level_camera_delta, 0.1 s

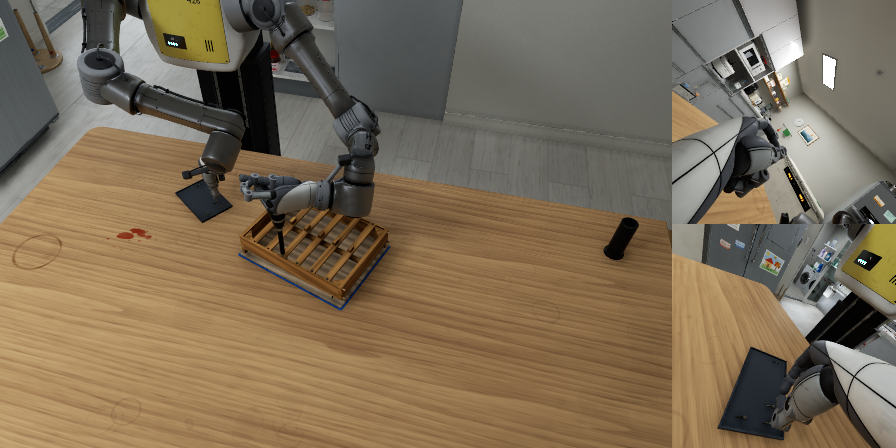R -338 1006 1065, -4 100 -2, -41 0 91, 0, tips 18 41 122, 19 61 124, 7 47 80, -11 43 72. L -188 760 862, -83 -16 53, 52 11 85, 0, tips 25 -82 120, 25 -85 102, 5 -35 63, -13 -33 58. Base. Camera 1816, -1 73 68, 100 1 0

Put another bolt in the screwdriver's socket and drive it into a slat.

R498518500500497500500t500500500i499500500m500500499r500500499 L500500500500500500500t503487489i500507499m500496497r500498497 B500500500
